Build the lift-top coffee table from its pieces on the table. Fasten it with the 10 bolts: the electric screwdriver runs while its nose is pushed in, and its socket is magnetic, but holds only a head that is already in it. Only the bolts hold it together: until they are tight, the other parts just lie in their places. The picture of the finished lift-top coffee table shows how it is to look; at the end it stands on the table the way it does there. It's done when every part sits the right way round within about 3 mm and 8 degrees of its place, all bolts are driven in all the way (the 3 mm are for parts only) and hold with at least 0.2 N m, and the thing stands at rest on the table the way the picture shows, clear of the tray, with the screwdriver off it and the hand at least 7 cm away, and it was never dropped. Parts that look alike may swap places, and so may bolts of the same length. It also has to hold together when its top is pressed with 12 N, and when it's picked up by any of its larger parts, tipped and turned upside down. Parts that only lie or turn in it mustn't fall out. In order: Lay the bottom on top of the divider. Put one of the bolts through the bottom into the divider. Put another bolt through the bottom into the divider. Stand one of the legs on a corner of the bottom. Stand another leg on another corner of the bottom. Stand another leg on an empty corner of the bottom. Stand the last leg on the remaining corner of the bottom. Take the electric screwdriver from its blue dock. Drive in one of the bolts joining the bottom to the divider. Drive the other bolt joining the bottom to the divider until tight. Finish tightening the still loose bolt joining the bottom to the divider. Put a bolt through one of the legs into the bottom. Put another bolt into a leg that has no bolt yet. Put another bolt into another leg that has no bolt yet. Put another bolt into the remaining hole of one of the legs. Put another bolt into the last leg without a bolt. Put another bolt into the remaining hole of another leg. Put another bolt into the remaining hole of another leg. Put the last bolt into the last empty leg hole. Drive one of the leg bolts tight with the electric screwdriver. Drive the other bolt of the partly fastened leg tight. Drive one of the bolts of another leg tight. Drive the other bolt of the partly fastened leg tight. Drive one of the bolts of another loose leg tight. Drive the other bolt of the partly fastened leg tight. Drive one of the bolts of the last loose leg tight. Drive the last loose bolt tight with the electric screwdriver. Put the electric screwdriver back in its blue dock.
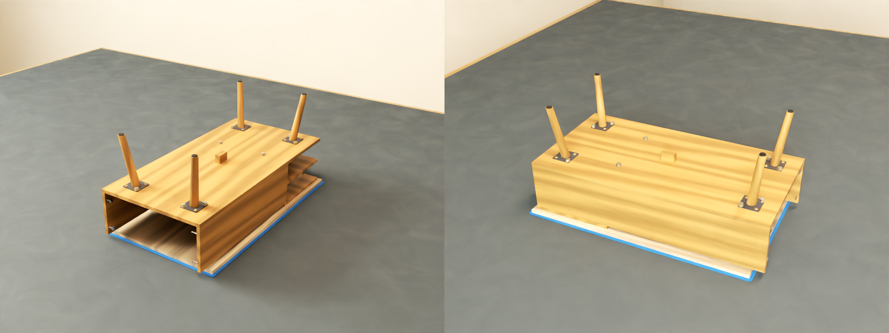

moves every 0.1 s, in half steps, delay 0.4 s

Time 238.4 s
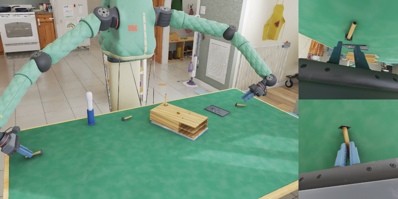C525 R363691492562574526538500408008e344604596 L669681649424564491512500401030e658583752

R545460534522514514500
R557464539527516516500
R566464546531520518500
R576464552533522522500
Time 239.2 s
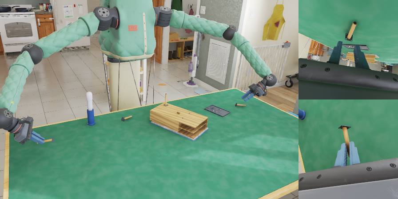C525 R379676503554576536519530407008e329594604 L669681649424564491512500401030e658583751

R595468563533522526500 L501498502
R595472563530522526500
R600474565531522527500
R599476563529520528500
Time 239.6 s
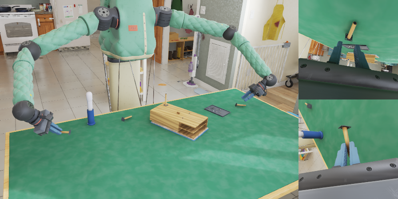C525 R396670514548576545499551414008e328592604 L669681649424564491512500401030e658583751

R597480560526520527500e541512469
R597482558526520527500
R595482559525520530500
R594484561525518530500
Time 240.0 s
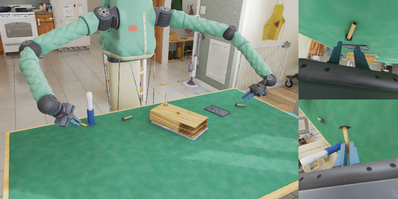C525 R416665527540573555474566430008e330591602 L669681649424564491512500401030e658583751

R593480560525518530500
R593482560524518531500
R593484560521516530500
R593486560521516530500
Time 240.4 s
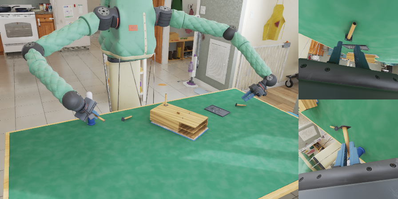C525 R437662540533570563450570449008e336593598 L669682649424564491512500401030e658582751

R595488563522516532500e571522464
R595488563522516532500
R597488564520516533500
R597492562520514533500
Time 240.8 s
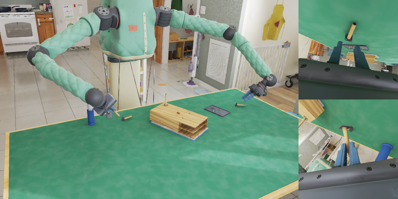C525 R457658552527565571430563468008e345597592 L669682649424564491512500401030e658582751

R594494557520514533500
R585500552517512532500
R580502550516512528500
R572502548511510523500
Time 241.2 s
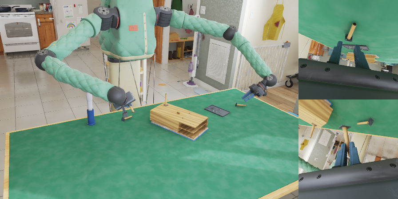C525 R478656566520559578413548486008e358600586 L669682649424564491512500401030e658582751

R566502540508506516500e571514481
R554506534505504511500
R546510531
R531512523501502502500
